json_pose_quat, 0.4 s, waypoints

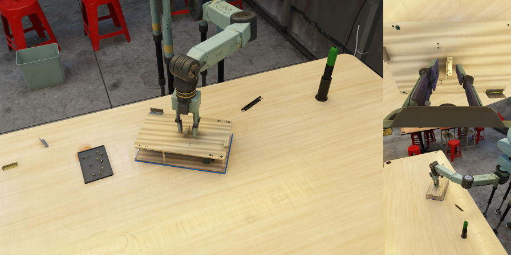R 791 -276 854, 0 0 -100, -55 -84 0, 40. Base. Camera 1669 -549 1713, -70 23 -68, 33 94 -3
{"arm": {"position": [0.791, -0.276, 0.854], "rotation": [0.000, 0.958, -0.286, 0.000], "gripper": 0.040}, "base": [0.000, 0.000, 0.000]}

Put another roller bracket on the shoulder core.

{"arm": {"position": [0.791, -0.275, 0.853], "rotation": [0.000, 0.958, -0.285, 0.000], "gripper": 0.024}}
